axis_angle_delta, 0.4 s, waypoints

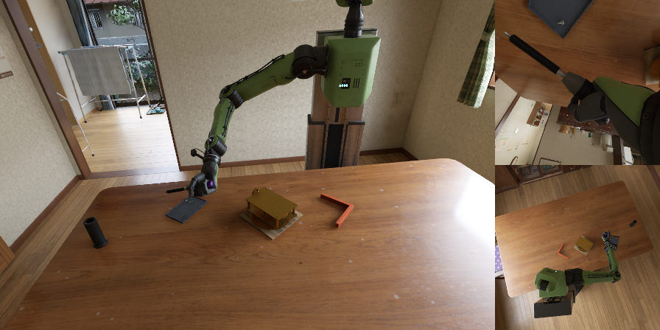R 514 -528 941, 96 -19 22, 26 21 -94, 0, tips 35 63 103, 20 37 69, 5 35 68, -9 32 63. Base. Camera 1163 -213 1440, -85 -16 -51, -15 99 -6

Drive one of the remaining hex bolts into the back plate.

position: -0.1 1.1 0.3; rotation: 0.81 -0.12 0.58 5.1; thumb: -0.1 0.2 -0.1; index: 0.1 1.0 -1.2; middle: -0.1 1.2 -0.9; ring: -0.1 1.1 -1.3
